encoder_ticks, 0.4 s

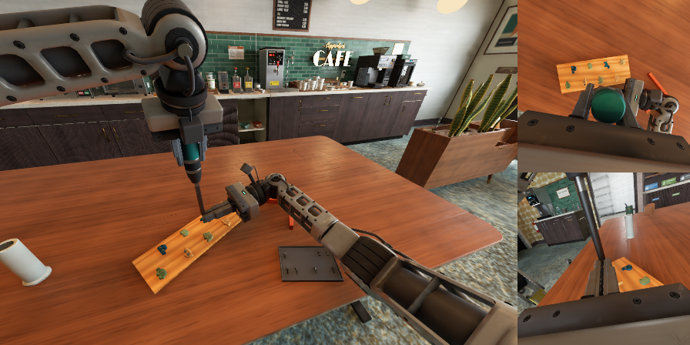R joints 51 9 -39 56 -62 85 -83, 484 51 120, -34 94 -9, 94 34 0, 3. L joints 114 19 -87 91 -91 101 -89, 484 61 286, 38 14 -91, 34 -94 0, 32. Torso joints 309. Base. Head -10 31. Camera 129 -16 446, 85 -15 -51, -18 -98 0
2624,2152,1608,2689,1348,3016,1100,3,3344,2263,1059,3087,1010,3199,1031,32,309,0,0,2048,1930,2395

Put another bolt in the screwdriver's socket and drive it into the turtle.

2624,2152,1609,2688,1353,3019,1098,4,3340,2264,1056,3090,1009,3197,1031,23,309,0,0,2048,1930,2395
